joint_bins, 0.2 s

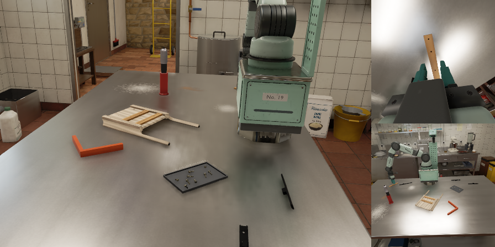R joints 85 60 -2 94 3 26 -45, 34 -538 36, 0 0 -100, -68 -73 0, 36. Camera 167 1158 469, 9 -93 -36, -99 -11 3

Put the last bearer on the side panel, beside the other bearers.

128 136 129 122 128 126 127 97
